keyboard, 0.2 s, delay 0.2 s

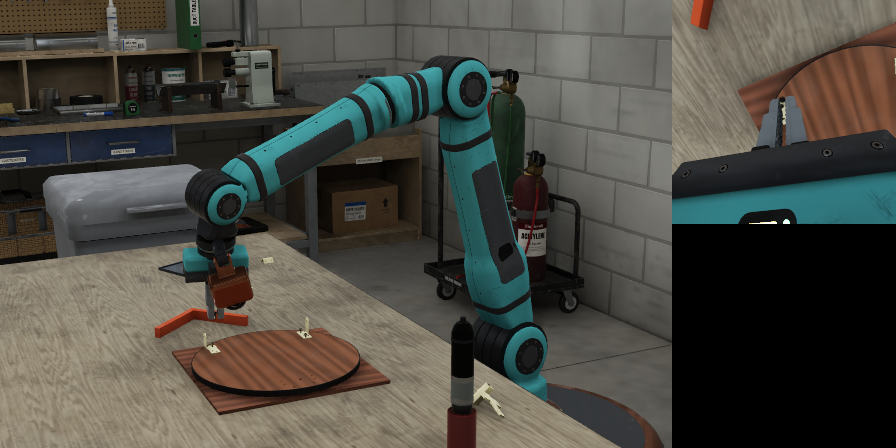R -228 561 1714, -7 98 19, 97 2 24, 6. Camera 644, 0 23 97, 100 2 0

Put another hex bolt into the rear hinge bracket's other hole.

> d1 f17 s9 i1 x3
